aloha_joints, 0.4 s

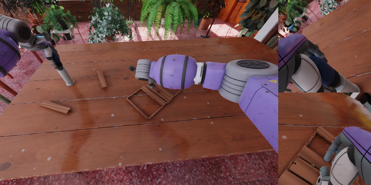R joints 105 24 -95 85 38 -94 115, 605 -137 29, 6 -6 -100, 66 -75 9, 5, tips 17 33 106, 18 61 108, 7 44 74, -10 40 66. L joints 99 44 -53 63 49 -68 28, 698 378 152, 1 1 -100, -97 -26 -2, 52, tips 15 -13 124, 21 -80 125, 4 -81 125, -12 -81 122. Torso joints 367. Base. Head -5 50. Camera 182 -7 481, 64 -5 -77, -8 -100 0
[1.736, 0.771, -0.920, 1.102, 0.847, -1.187, 0.488, 0.54, 0.015, -0.013, 0.124, 0.021, -0.080, 0.125, 0.004, -0.081, 0.125, -0.012, -0.081, 0.122, 1.833, 0.418, -1.665, 1.481, 0.658, -1.644, 2.006, 0.05, 0.017, 0.033, 0.106, 0.018, 0.061, 0.108, 0.007, 0.044, 0.074, -0.010, 0.040, 0.066, 0.367, 0.000, 0.000, 0.000, -0.084, 0.873]

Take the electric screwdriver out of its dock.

[1.727, 0.770, -0.921, 1.103, 0.842, -1.180, 0.494, 0.55, 0.015, -0.013, 0.124, 0.021, -0.080, 0.125, 0.004, -0.081, 0.125, -0.012, -0.081, 0.122, 1.833, 0.418, -1.665, 1.481, 0.658, -1.644, 2.006, 0.05, 0.017, 0.033, 0.107, 0.018, 0.061, 0.108, 0.007, 0.044, 0.074, -0.010, 0.040, 0.066, 0.367, 0.000, 0.000, 0.000, -0.086, 0.872]
